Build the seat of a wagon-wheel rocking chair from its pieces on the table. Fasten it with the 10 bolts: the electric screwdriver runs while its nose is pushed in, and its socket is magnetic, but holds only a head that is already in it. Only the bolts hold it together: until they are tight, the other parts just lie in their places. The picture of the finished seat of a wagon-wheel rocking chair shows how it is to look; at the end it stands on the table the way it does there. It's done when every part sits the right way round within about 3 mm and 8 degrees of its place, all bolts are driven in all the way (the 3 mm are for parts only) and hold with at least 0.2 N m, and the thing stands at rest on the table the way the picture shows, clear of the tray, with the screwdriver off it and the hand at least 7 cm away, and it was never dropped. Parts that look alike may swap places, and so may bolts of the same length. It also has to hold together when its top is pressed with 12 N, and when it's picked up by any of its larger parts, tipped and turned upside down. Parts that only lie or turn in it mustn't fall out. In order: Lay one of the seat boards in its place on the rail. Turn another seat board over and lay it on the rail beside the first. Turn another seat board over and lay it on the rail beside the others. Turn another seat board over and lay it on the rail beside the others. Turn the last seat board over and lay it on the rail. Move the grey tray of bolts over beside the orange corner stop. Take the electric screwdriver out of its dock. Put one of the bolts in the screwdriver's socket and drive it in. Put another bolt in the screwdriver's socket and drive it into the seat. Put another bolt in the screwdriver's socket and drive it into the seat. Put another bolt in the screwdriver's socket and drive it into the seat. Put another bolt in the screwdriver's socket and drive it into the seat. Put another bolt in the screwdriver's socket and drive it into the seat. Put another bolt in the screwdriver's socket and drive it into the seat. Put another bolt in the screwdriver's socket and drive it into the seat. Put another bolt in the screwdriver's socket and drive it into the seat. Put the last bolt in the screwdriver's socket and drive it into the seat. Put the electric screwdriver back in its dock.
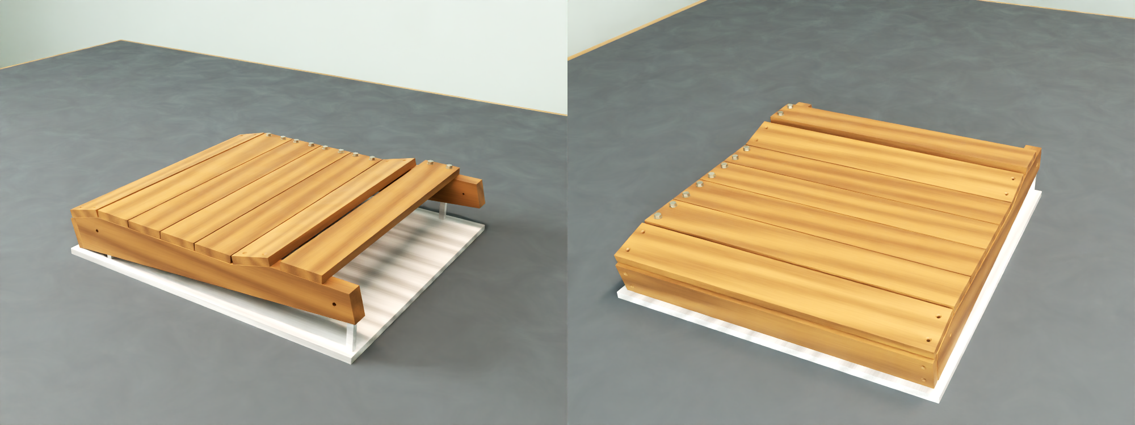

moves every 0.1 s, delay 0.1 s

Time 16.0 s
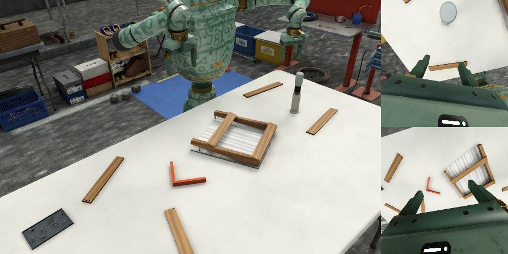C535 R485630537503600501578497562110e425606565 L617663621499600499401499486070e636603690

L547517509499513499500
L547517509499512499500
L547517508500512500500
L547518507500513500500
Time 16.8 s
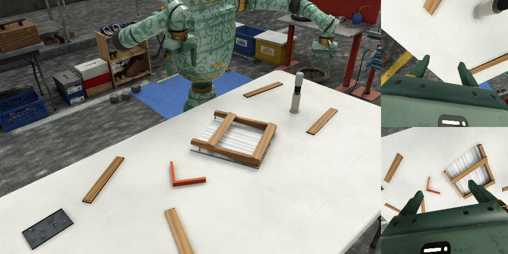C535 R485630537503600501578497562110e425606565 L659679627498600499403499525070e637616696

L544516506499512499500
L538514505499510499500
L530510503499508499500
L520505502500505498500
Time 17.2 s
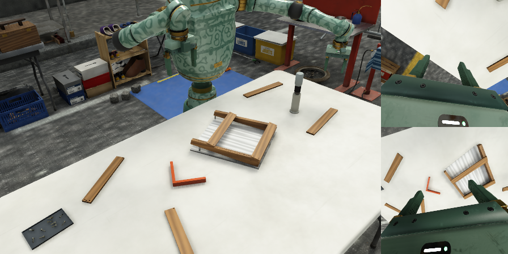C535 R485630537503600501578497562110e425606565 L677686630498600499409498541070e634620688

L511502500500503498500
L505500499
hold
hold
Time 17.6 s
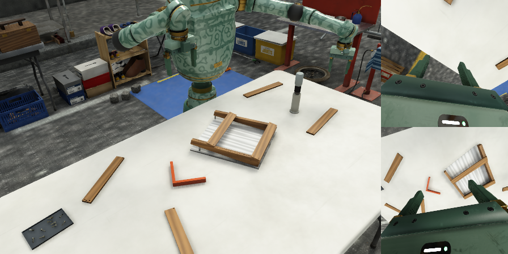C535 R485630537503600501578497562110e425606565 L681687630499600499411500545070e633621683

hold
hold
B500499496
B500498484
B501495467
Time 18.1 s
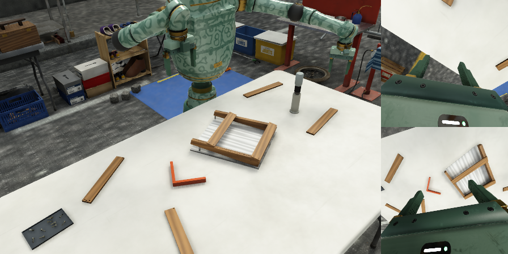C535 R483630537503600501579498561110e424606565 L681687628499600499411500546070e633621682

B501493452
L498499498500500500500 B501492443
L499499500 B501492442
B500492448
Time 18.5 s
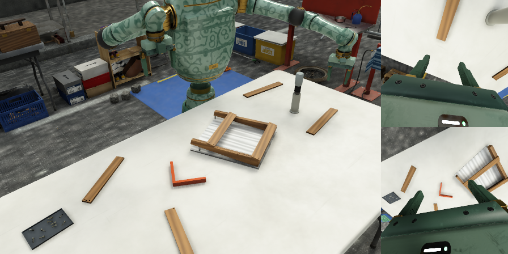C535 R459630540503600500587497548110e407606575 L668687599499600499419500559070e630621663

B500494460
B500497477
hold
hold
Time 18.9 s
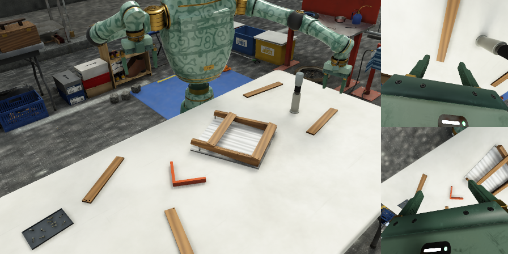C535 R443631543503600500592497539110e393606586 L657687582499600499425500566070e624621646

hold
hold
hold
hold
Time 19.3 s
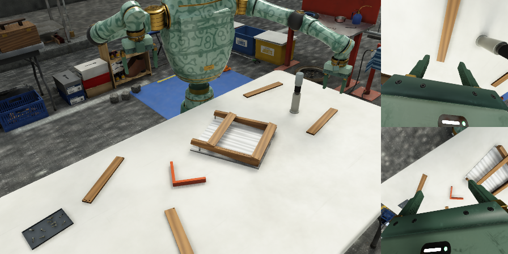C535 R443630544503600500592497540110e393606586 L657687582499600499425500566070e624621646

hold
hold
hold
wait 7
R500502500 L500502500e500506500
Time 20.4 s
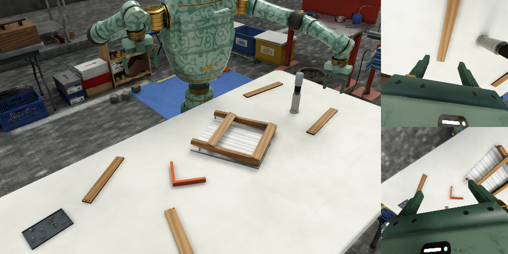C535 R444630544503600500592497540110e393606586 L658687582499600499425500566070e624621646

R500509500e498502501 L500509500e501517501
R500517500 L500518501e503528502
R500523500 L500525501501500500500e505535503
R501527500501500500500e498522498 L500528500e507540503
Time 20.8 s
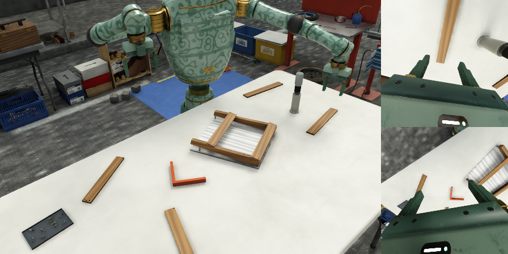C535 R444635543503600500592498540110e392608586 L658691582499600499425500566070e625628647

R500530500e498525498 L500530500e509543505
R500528500e498527498 L500529500e512542506
R499525501e498526498 L500525500e513539505
R499520501e498522498 L501519500e513533505
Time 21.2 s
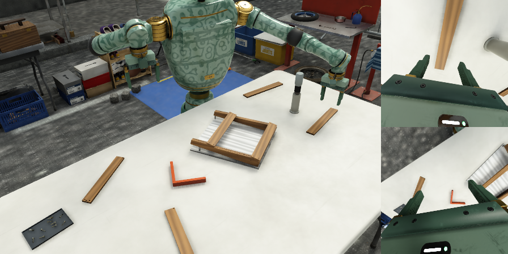C535 R444648543503600501592497540110e392619585 L657705583499600499425500566070e626645648

R499513501e498516499 L500512500500500500500e512526504
R500505502499500500500 Le509516503
Re499502500
L500498500
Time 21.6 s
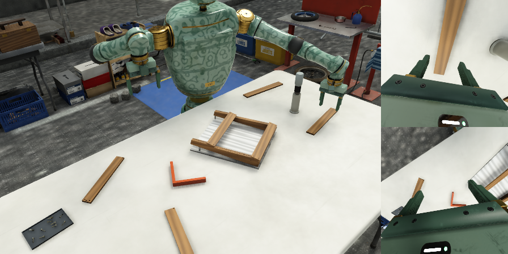C535 R444654543503600500592498540110e391627585 L658711582499600499425500566070e630656650

hold
hold
hold
hold
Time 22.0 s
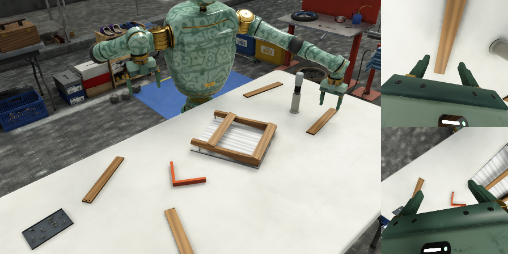C535 R444654544503600500592498539110e391626585 L658710582499600499425500566070e630655649

hold
hold
hold
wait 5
R499502500 L500502501
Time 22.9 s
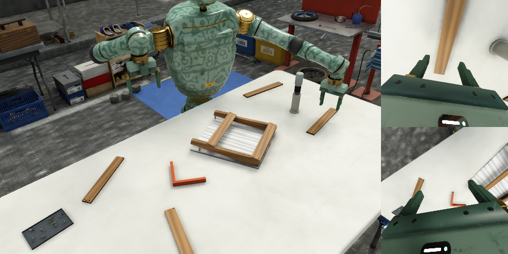C535 R444654544503600500592498539110e391626585 L658710582499600499425500566070e630655649

R499506499 L500506502
R499513497 L500510502
R499521494 L501513502
R498529492 L501514502500499500500
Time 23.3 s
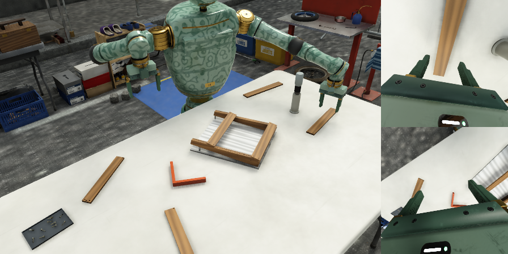C535 R443658542503600500592498539110e391627585 L658714583499600499425500566070e629657650

R496535491 L501513501
R493532492 L501509501
R488520495 L501503501499500500500
R483505499
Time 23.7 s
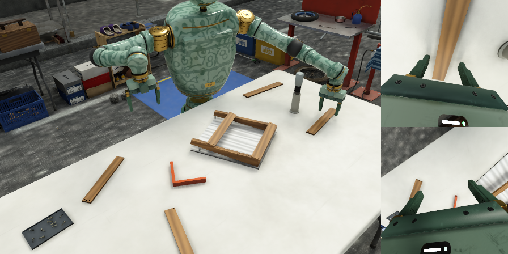C535 R441672539502600501592498539110e389630587 L658719583499600499425500566070e628659649

R477489504 L500499501
R473477507500499500500
R471470509
R472469509500500500500
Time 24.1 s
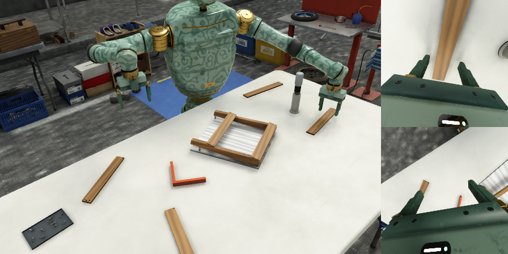C535 R431666541503600500592497540110e385628593 L658719583499600498425500566070e628659650

R475472508
R480479506e496501508
R487487504
R493492502
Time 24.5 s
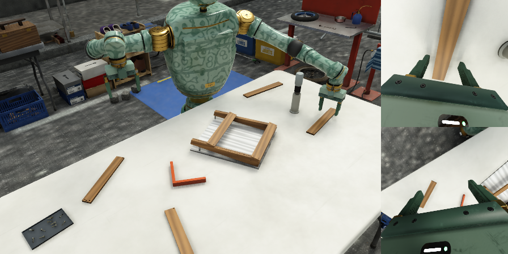C535 R421656544503600500592497540110e382627599 L658719584499600498425500566070e629659650

R497496501
hold
hold
hold
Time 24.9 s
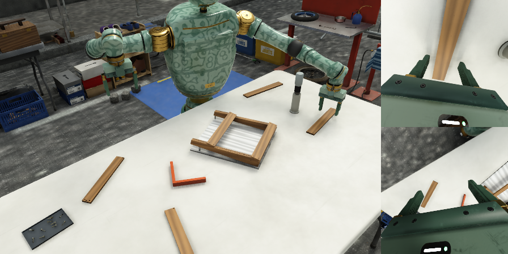C535 R420654544503600500592497540110e382627600 L658718583499600498425500566070e629659650

hold
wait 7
L500500500500500500488
L500502499
L500503498
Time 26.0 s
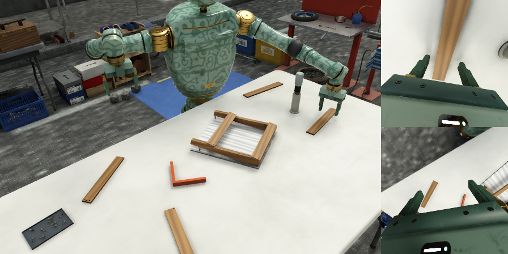C535 R420654544503600500592497540110e382627600 L658719583499600498425500566070e629659650

L499504498
L499504498500501500500
L500505499
L500505500
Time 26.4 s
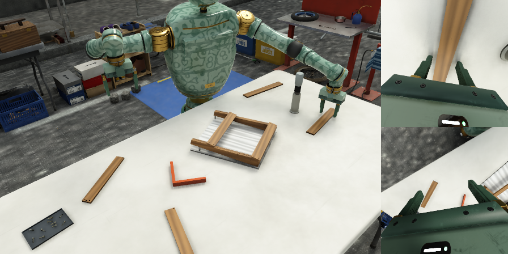C535 R420654544503600500592497540110e382627600 L658721582498600499425500566058e628660648

L500505501
L500504501
L500503500
L500503500
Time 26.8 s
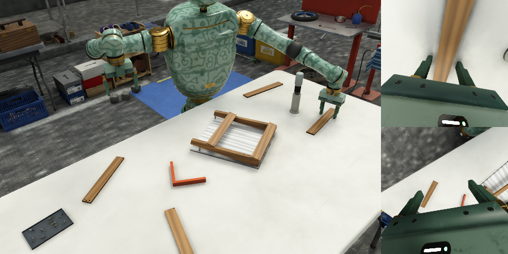C535 R420654544503600500592497540110e382627600 L658723582498600499425500567058e627661648

L500503500
L500500500
hold
hold
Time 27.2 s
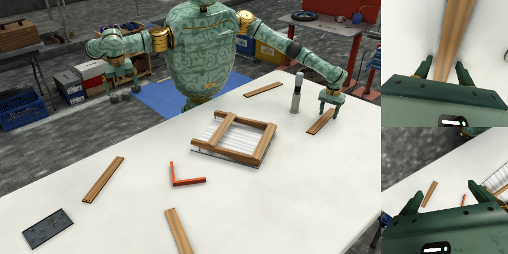C535 R420654544503600500592497540110e382627600 L658723582499600499425500566057e627661647

hold
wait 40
L500499501500500500489
L500496501
L500495501500500500490
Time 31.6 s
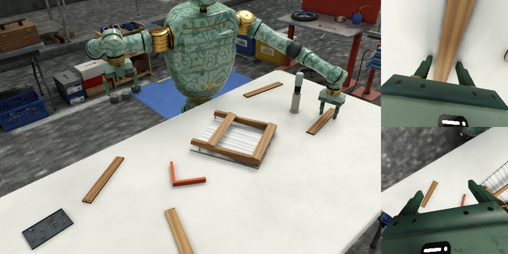C535 R420654544503600500592497540110e382627600 L658723582499600499425500567051e627661648

hold
hold
L499499500500500500490
hold
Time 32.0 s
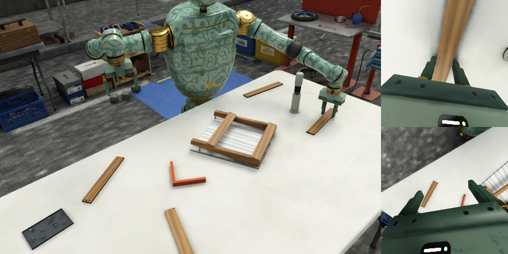C535 R420654544503600500592497540110e382627600 L658722582499600499425500567041e628661648

L500500500
hold
L500499500500500500493
L500496500
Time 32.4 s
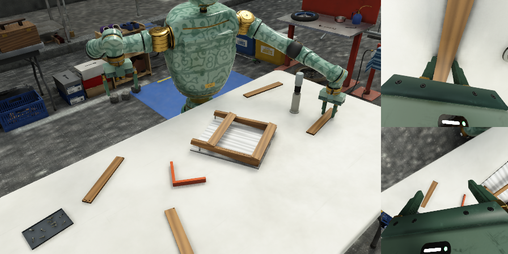C535 R420654544503600500592497540110e382627600 L658722582499600499425500567037e627661648

L499492500
L496484497500499501500
L493476494
L487470488500499501500
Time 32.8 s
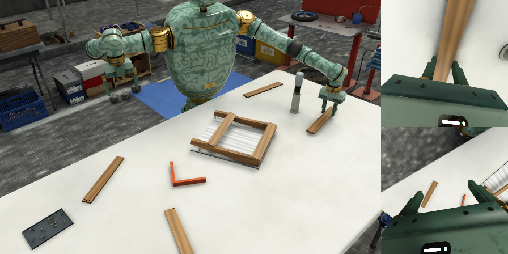C535 R420654544503600500592497540110e382627600 L658718582498600499425500566037e628659648

L481467483501498501500
L475464478501497501500
L472463476501497501500
L471463475501498501500
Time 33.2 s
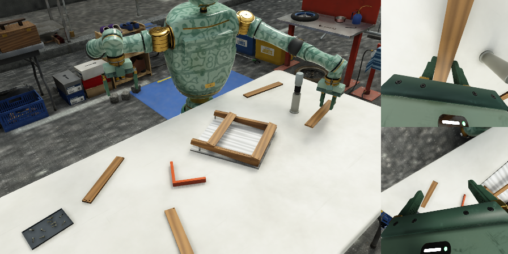C535 R420654544503600500592497540110e382627600 L650704575497600499423498564037e627654643

L471464474501497502500
L469466475500497502500
L466469476500498501500
L462476479501498501500
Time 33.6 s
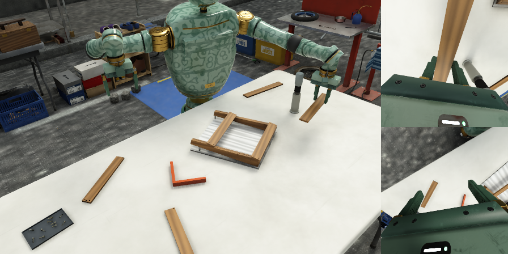C535 R420654544503600500592497540110e382627599 L636689564496600500420496560037e623646633

L458483481501497502500
L454491483500497502500
L450496486500497501500
L448498487500497501500
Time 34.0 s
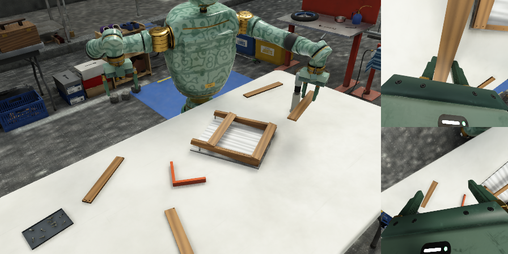C535 R420654544503600500592497540110e382627599 L618681555494600501418494557037e616642625

L447498487501497502500
L447500489501498502500
L449503492500498502500
L449507495500497502500
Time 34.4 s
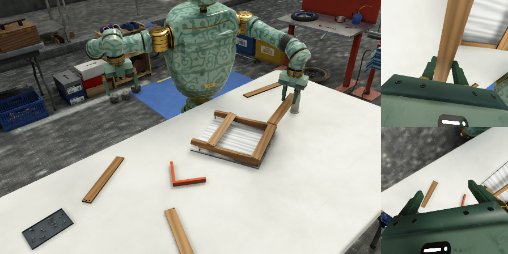C535 R420654544503600500592497540110e382627599 L594681550493600502416493553037e609641619

L450511499501497501500
L450515503501498501500
L450518506500498502500
L451520507500497502500
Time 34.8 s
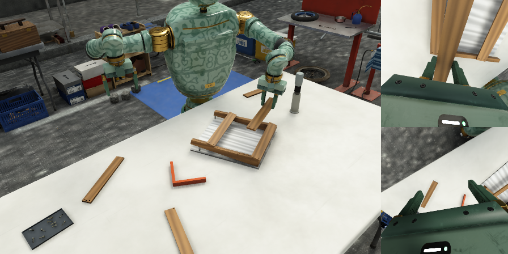C535 R420654544503600500592497540110e382627599 L572686550492600503414491550037e602644615

L453520508501497502500
L456521508501498501500e481517495
L461522507500498501500
L471520505500498501500
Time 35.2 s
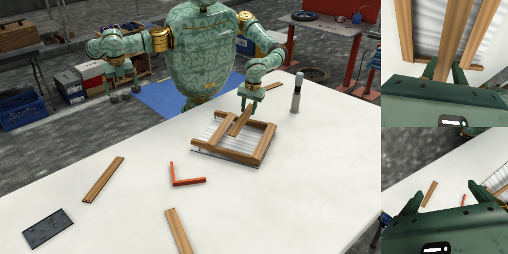C535 R420654544503600500592497540110e382627599 L551695554490599504412489546037e594650612

L481517504
L489514503500499501500
L495509502
L499504501
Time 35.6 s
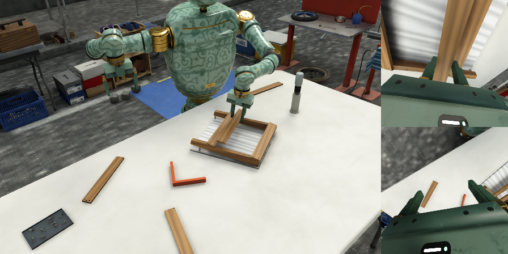C535 R420654544503600500592497540110e382627599 L542703556488599504411488544037e589656612

hold
hold
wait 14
L499500501
L499501500
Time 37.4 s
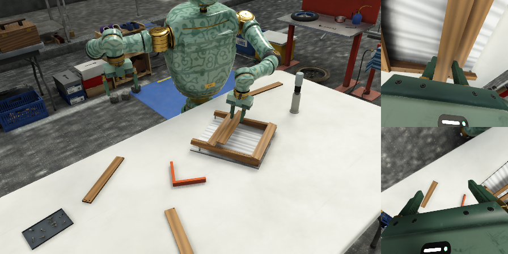C535 R420654544503600500592497540110e382627600 L541704556488599504411488544037e589656612

L498501500
hold
L499500500
hold
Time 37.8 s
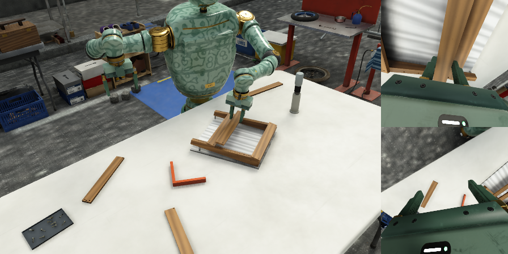C535 R420654544503600500592497540110e382627600 L541705556488599504411488544037e589657612

L500500501
L500500501
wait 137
L500501499
L500503498
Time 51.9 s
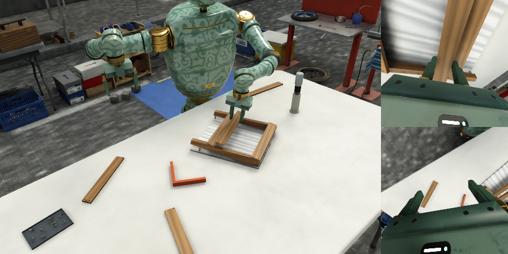C535 R420654544503600500592497540110e382627600 L541705556488599504411488544037e589657612

L499504498
L499505498
L500505498
L500504499499500500500
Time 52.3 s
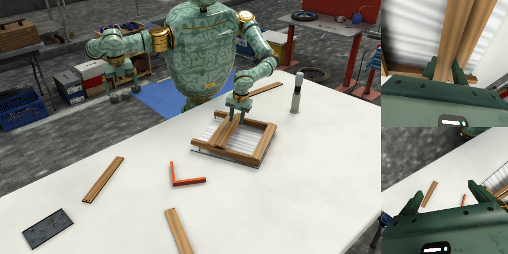C535 R420654544503600500592497540110e382627600 L540708555488599504411488544037e587658612

L500504501
L499503502
L499501501
hold
